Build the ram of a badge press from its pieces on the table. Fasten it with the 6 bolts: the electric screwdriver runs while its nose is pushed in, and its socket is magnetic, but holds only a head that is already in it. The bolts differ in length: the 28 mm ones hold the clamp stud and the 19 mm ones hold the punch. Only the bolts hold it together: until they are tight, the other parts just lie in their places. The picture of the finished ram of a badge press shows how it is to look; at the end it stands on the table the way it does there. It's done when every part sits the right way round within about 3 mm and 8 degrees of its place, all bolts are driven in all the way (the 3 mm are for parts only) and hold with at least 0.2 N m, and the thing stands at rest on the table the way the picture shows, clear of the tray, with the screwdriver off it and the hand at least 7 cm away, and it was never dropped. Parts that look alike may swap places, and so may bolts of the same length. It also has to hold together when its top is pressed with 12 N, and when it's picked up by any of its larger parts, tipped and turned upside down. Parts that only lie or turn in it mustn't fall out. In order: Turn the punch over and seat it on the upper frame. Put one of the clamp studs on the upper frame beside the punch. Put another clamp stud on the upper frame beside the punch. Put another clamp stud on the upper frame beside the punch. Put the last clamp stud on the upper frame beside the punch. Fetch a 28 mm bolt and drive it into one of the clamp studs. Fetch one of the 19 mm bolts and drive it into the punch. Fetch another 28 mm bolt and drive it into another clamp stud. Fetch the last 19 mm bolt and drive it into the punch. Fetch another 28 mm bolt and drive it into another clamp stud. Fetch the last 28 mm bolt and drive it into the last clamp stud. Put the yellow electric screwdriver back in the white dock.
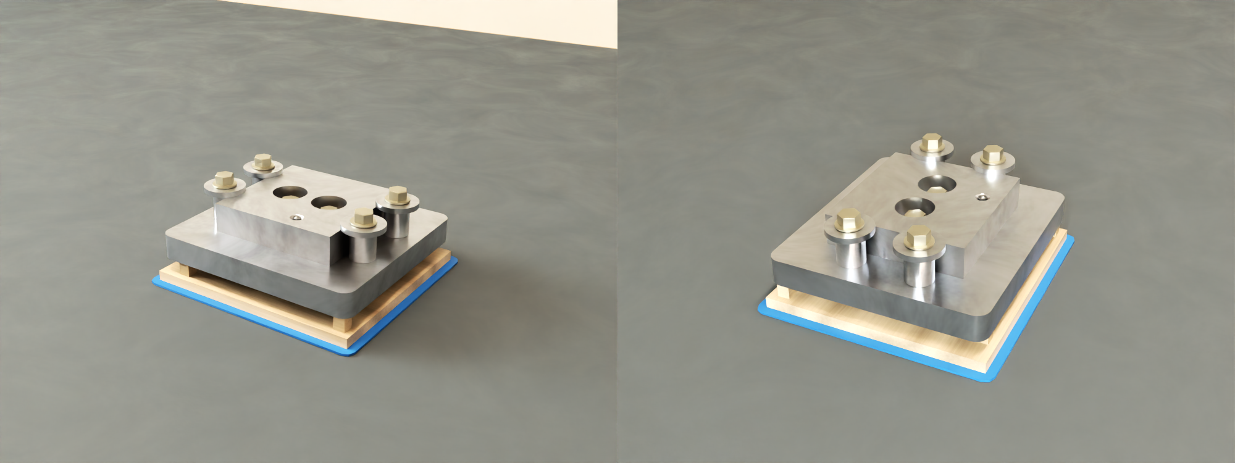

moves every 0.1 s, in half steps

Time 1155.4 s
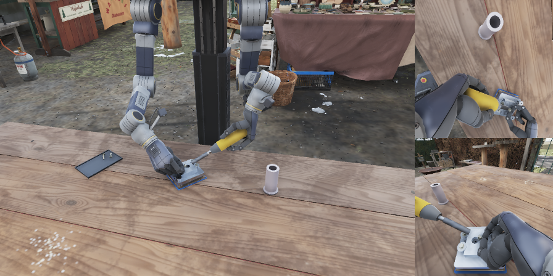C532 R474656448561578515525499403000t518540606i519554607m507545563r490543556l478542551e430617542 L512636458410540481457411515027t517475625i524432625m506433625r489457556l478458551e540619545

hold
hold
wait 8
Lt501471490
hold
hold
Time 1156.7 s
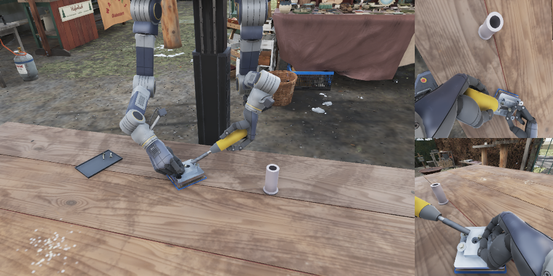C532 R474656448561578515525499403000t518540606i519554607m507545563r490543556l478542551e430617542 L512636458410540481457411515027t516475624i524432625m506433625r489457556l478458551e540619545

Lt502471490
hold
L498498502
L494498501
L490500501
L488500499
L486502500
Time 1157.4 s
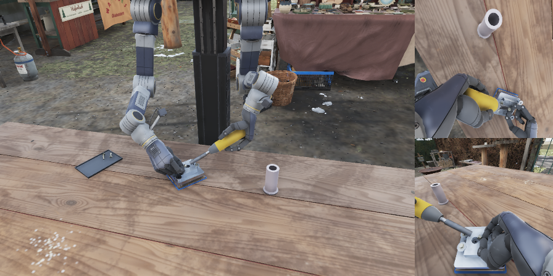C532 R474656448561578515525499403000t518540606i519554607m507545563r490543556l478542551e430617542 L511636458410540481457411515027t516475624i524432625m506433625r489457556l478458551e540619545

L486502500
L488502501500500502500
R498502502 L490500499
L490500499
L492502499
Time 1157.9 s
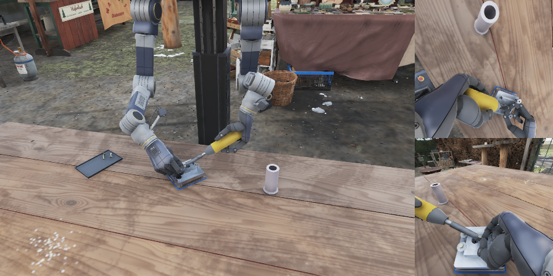C532 R474656448561578515525499403000t518540606i519554607m507545563r490543556l478542551e430617542 L507637457410539481458410515027t516475624i524432625m506433625r489457556l478458551e541619545

hold
Rt499505497 L496500502
L494500503
hold
L492500501
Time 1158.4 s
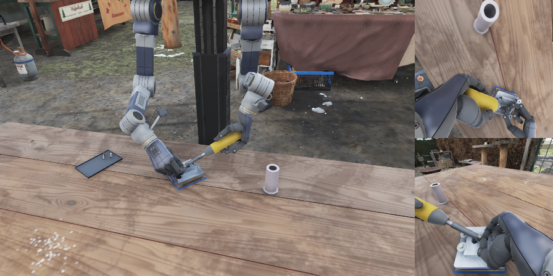C532 R474656448561578515525499403000t518540606i519554607m507545563r490543556l478542551e430617542 L507638457410539481458410515027t516475624i524432625m506433625r489457556l478458551e541619545

Li497517494
L492500501
Lm500513495
L492500501
hold
L492500501
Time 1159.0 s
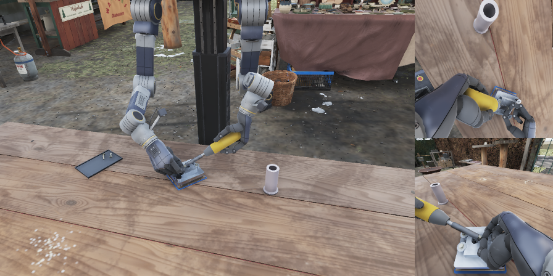C532 R474656448561578515525499403000t518540606i519554607m507545563r490543556l478542551e430617542 L507638457410539481458410515027t516475624i523432625m506433625r489457556l478458551e541619545

L490502501
L490502503
Ri501495497
hold
L494500503
hold
hold
Lt501471490
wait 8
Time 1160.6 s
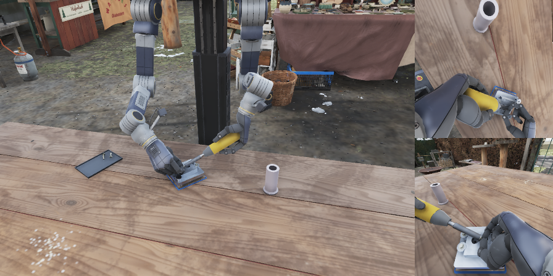C532 R474656447561578515525499403000t518540606i519554607m507545563r490543556l478542551e430617542 L506638457410539480458410515027t516475624i523432625m506433625r489457556l478458551e541619546

hold
hold
hold
hold
Lt500471490
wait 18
R500504504t499504498i501496498
Rt500501499i500499499 L496498504
Rt500499500i500501500 L498498504
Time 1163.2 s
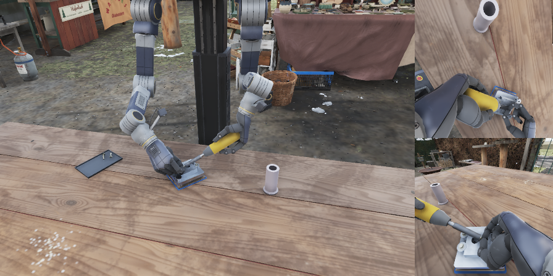C532 R474656448561578515525499403000t518540605i519555607m507545563r490543556l478542551e430617542 L506638457410539480458410515027t516475624i523432625m506433625r489457556l478458551e541619546

Rt500497500i500502500 L500498504
Rt500499500i500501500 L500496504
Rt499498501i499502501 L502496504
R500502502t499493502i498508501m500499502r500499501l500499501
Rt499490503i499510501m500499505r500500503l500500503 L502496502
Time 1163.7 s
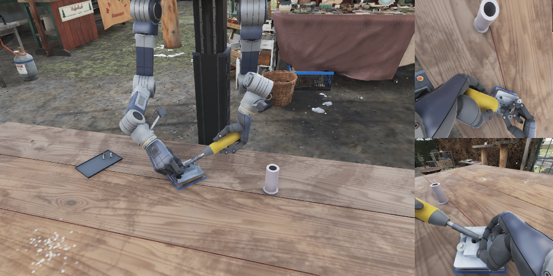C532 R474656448561578515525499403000t519537605i519556606m507545563r490543556l478541551e430617542 L507638457410539481458410515027t516475624i523432625m506433625r489457556l478458551e541619546

Rt498489503i498511501m500499506r500499504l500499503 L500496502500502500500
Rt498491502m500500506r500497505l501497504
Rt498492500i499506501m499500506r500498506l501498505
R501502506t498496500m499500506r500499506l501499505
Rt499502499i500498500m500500503r500500503
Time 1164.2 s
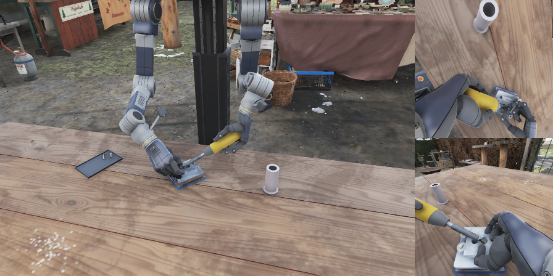C532 R474656448561578515525499403015t518526606i517568607m506544574r490540565l479539559e430617542 L507638457410539481458410515027t516475624i523432625m506433625r489457556l478458551e541619546

Rt500507499i501494499m500500498r500500499l500501499
R500502502t500508498i501492498r500500497l501500497
R500496502m500500497r500500497l501500497
R498490500m500500497r500500497l501500498
R494482499t499495502i499503502m500499503r500500502l499500503 L502496504
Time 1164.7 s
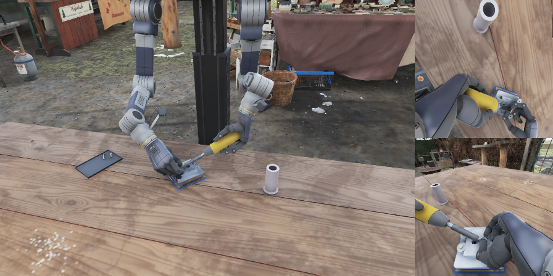C532 R474655447561578515525500403003t518535604i518561605m506544569r490540562l479539556e430617542 L507638457410539481458410515027t516475624i523432625m506433625r489457556l478458551e541619546

R488476499r500500502 L504494504
R480472498 L508490503
R471472495m500501502r500500502 L510486503
R459478493500500498500 L513480505
R449484492l501500500 L515476506
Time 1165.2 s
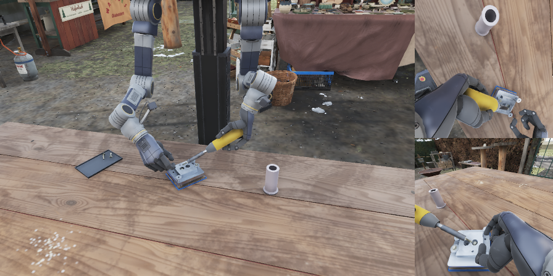C532 R466649446562577515525499403010t517529606i518564608m506543574r490540566l478539559e428616540 L509635458410539482458410515027t515475624i523432625m506433625r489457556l478458551e540619545

R445486492502500496500e476490483 L517468506498502498500
R445486490 L513460505496508496500
R445492492502500498500 L502458500489518493500
R447494492i500501500 L492462497485528490500
R449500492502500498500 L481466494480538486500
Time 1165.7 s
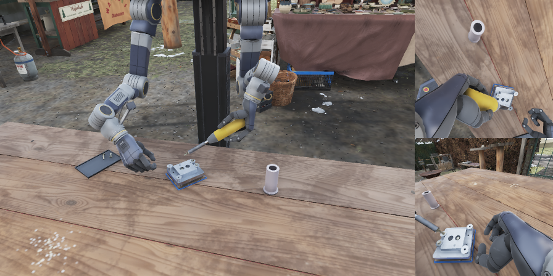C532 R451646443564575516525500403010t517529606i518565608m506544574r490540566l479539559e422613536 L510625458410544492456415530027t515475624i523432625m506433625r489457556l478458551e540620539

R453506493t500499500 L475468491476546483500
R465506494500500498500 L473468489474548481500
R477504497 L471470489472548481500t502471490
R490500499 L471474491472548481500
L473476491474546481500
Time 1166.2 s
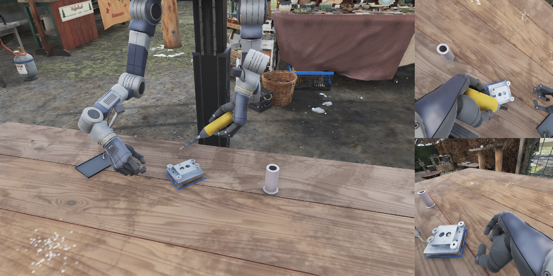C532 R444648441565575516525500403011t517528606i518565608m506544574r490540566l479539559e419611533 L503619455423561518465435568027t515475624i523432625m506433625r489457556l478458551e539620526

R500500502 L471478491474546481500
R500500502 L469478492474548481500
L467480492474546483500
L467480494474546483500
L469480496474548481500
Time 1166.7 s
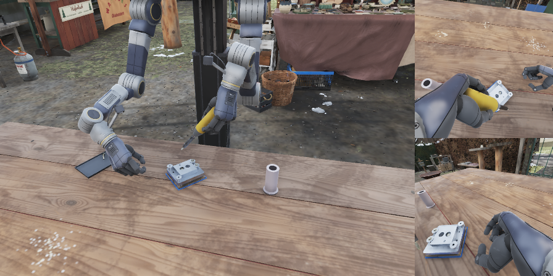C532 R444648441565575516525500403011t517528606i518565608m506544574r490540566l479539559e419611533 L495615453447579530492459591027t515475624i523432625m506433625r489457556l478458551e538618516

L471480497474548481500
L470482497474546483500
L467482496472546483500
L467484496472546481500
L470484497474548481500
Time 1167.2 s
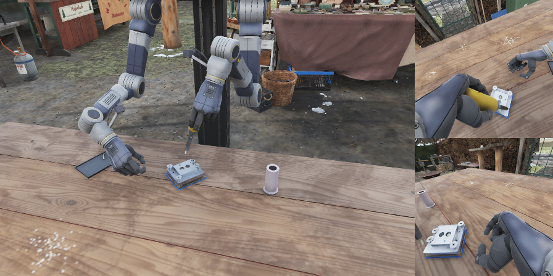C532 R444648441564575516525500403011t517528606i518565608m506544574r490540566l479539559e419611533 L487611452476594526528481594027t515475624i523432625m506433625r489457556l478458551e536615508

L470484497474548481500
L470484497474548481500
L470488497474546483500
L472492499476544485500
L478500501480536486500
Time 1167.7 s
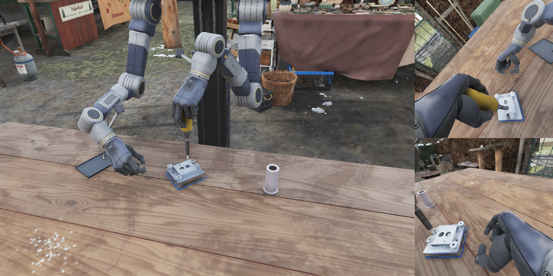C532 R444648441565575516525500403011t517528606i518565608m506544574r490540566l479539559e419611533 L480609450501600508564493576027t515475624i523432625m506433625r489457556l478458551e535613501

L486508502485526490500
L492512501491514495500t503471490
L496514500496506498500
L500512502
L502508502
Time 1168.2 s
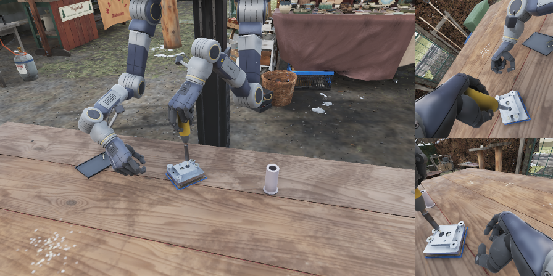C532 R444648441565575516525500403011t517528606i518565608m506544574r490540566l479539559e419611533 L478613449506600501571495570027t516475624i523432625m506433625r489457556l478458551e536613503

hold
hold
hold
hold
hold
hold
hold
hold
Lt502470490
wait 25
Li498517495
Lt501470490m501512496
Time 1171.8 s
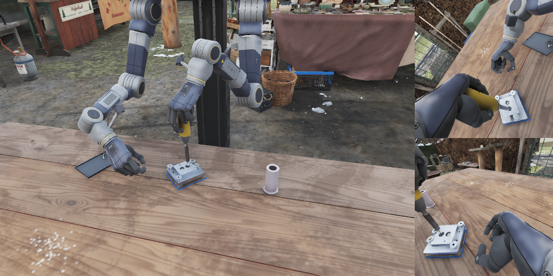C532 R444648441565575516525500403011t517528606i518565608m506544574r490540566l479539559e419611533 L478614449506600501571495570027t516475624i523432625m506433625r489457556l478458551e536614504

hold
hold
hold
Lt502470489
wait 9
Lt503470489
hold
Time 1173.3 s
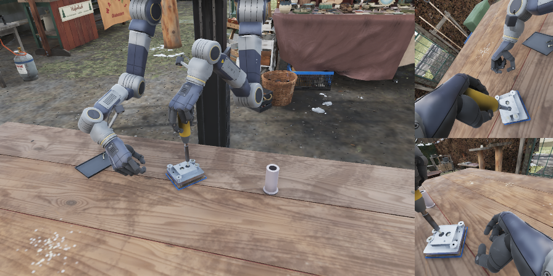C532 R444648441565575516525500403011t517528606i518565608m506544574r490540566l479539559e419611533 L478614449506600501571495570028t516475624i523432625m507433625r489457556l478458551e536614504

hold
hold
hold
hold
Lm499513495
Lt502470490
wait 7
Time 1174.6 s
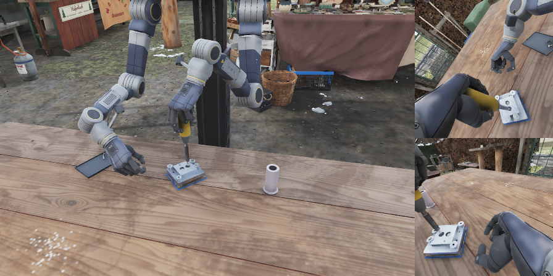C532 R444648441565575516525500403011t517528606i518565608m506544574r490540566l479539559e419611533 L478614449506600501571495570028t516475625i523432625m506433625r489457556l478458551e536614504

hold
hold
hold
hold
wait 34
Li498516495
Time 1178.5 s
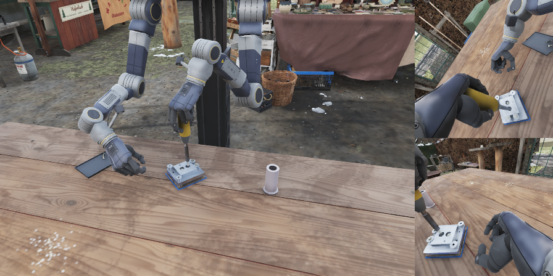C532 R444648441565575516525500403011t517528606i518565608m506544574r490540566l479539559e419611533 L478614449506600501571495570028t516475625i523432625m506433625r489457556l478458551e536614504

hold
hold
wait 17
L500498504
hold
L499500506
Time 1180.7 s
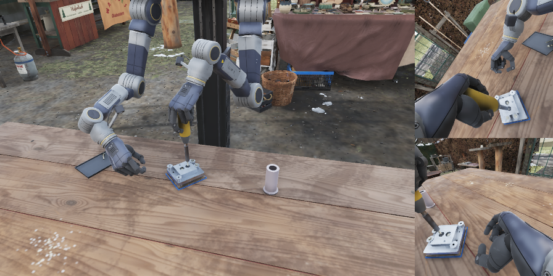C532 R444648441565575516525500403011t517528606i518565608m506544574r490540566l479539559e419611533 L478614450506600501571495570028t516475625i523432625m506433625r489457556l478458551e536614504

hold
L500504504
L500510502
L500512502
L500508502
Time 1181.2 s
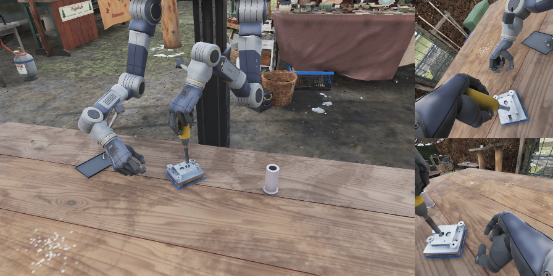C532 R444648441565575516525500403011t517528606i518565608m506544574r490540566l479539559e419611533 L478616450506600501571495570028t516475625i523432625m506433625r489457556l478458551e536615506

L500504502
L502504502i499516495
hold
hold
hold
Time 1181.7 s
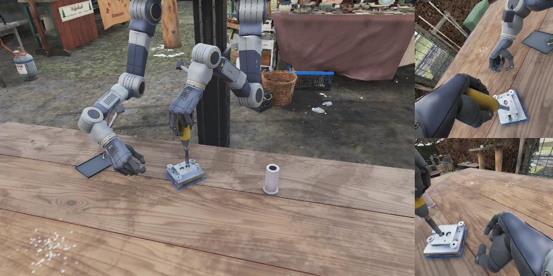C532 R444648441565575516525500403011t517528606i518565608m506544574r490540566l479539559e419611533 L478617450506600501571495570027t516475625i524433625m506433625r489457556l478458551e537615506

hold
hold
hold
hold
hold
hold
hold
hold
hold
hold
Lt503470490i497516495
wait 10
Lt503470489
hold
hold
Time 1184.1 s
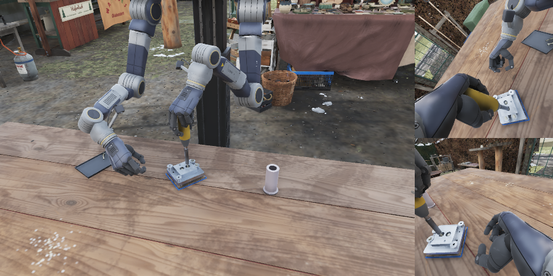C532 R444648441565575516525500403011t517528606i518565608m506544574r490540566l479539559e419611533 L478617450506600501571495570027t517475624i524433625m507433625r489457556l478458551e537615506

hold
hold
hold
hold
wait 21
L500498502
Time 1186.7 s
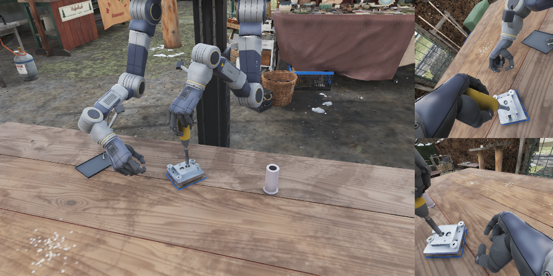C532 R444648441565575516525500403011t517528606i518565608m506544574r490540566l479539559e419611533 L478617450506600501571495570027t517475624i524433625m507433625r489457556l478458551e537615506

L500492502
L500492502
hold
L502496502
L502502502
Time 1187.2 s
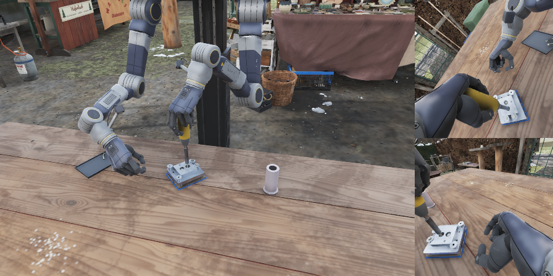C532 R444648441565575516525500403011t517528606i518565608m506544574r490540566l479539559e419611533 L478617450506600501571495570027t517475624i524432625m507433625r489457556l478458551e536615506

L500506502
L500506502
hold
L500504502
hold
hold
hold
Lt502470490
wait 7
Lt501470490
hold
hold
hold
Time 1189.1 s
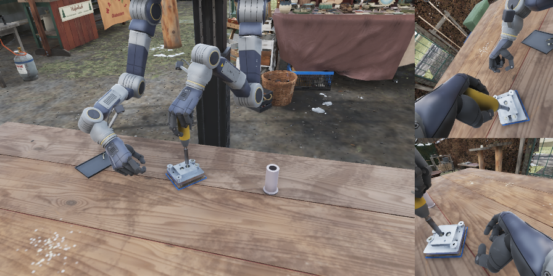C532 R444648441565575516525500403011t517528606i518565608m506544574r490540566l479539559e419611533 L478617450506600501571495570027t517476625i524433625m507434625r489457556l478458551e536615506

hold
hold
hold
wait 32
L502498502
L502492502
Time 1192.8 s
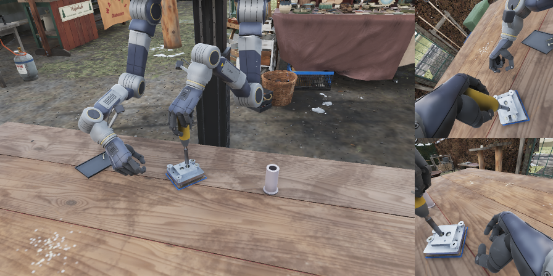C532 R444648441565575516525500403011t517528606i518565608m506544574r490540566l479539559e419611533 L478617450506600501571495570027t517476625i524433625m507433625r489457556l478458551e536615506

hold
hold
L500498502
L500500502
L500502504
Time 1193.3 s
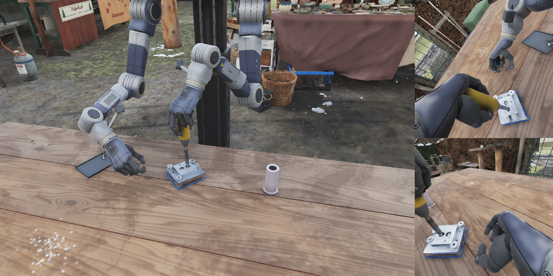C532 R444648441565575516525500403011t517528606i518565608m506544574r490540566l479539559e419611533 L478617450506600501571495570027t517476625i524433625m507433625r489457556l478458551e536615506

L500504504
L500506502
Lt502470489
hold
L502502502
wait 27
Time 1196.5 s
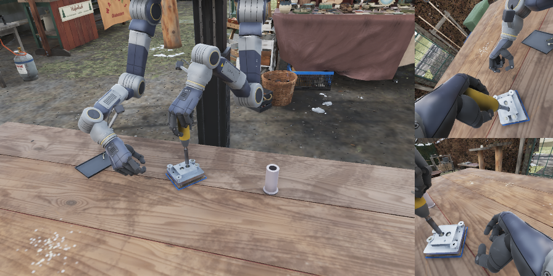C532 R444648441565575516525500403011t517528606i518565608m506544574r490540566l479539559e419611533 L478617450506600501571495570027t517476624i524433625m507433625r489457556l478458551e536615506

hold
hold
hold
hold
hold
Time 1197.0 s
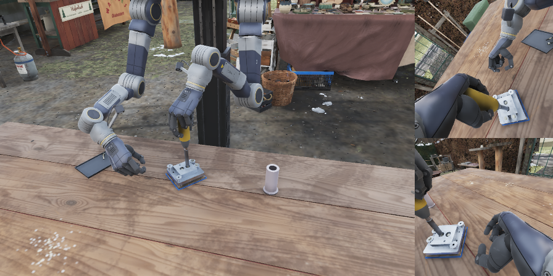C532 R444648441565575516525500403011t517528606i518565608m506544574r490540566l479539559e419611533 L478618450506600501571495570027t517476624i524433625m506433625r489457556l478458551e537615507

hold
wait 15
L502490502
L502484502
Lt502470490
hold
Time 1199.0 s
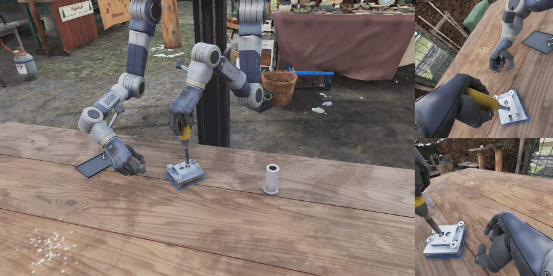C532 R444648441565575516525500403011t517528606i518565608m506544574r490540566l479539559e419611533 L478617450506600501571495570027t517476624i524433625m506433625r489457556l478458551e536615506

L502500502
L502502502
L500504502
L500504502
L500506502
